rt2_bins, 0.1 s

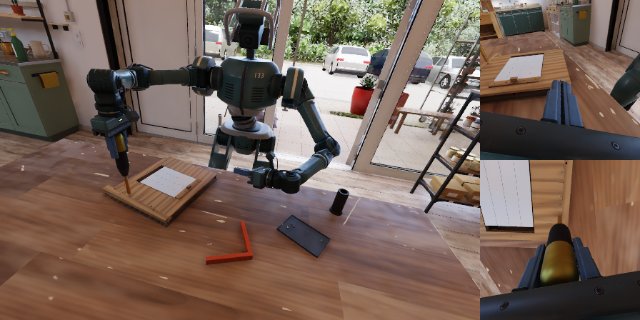R 595 -289 210, 0 -1 -100, 100 2 0, 36. L 419 58 103, -30 -94 -16, -89 34 -31, 2. Base. Camera 1106 177 563, -85 -14 -51, -21 97 8

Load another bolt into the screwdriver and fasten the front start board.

0 128 128 133 128 128 128 254 128 128 128 128 128 128 255 128 128 128
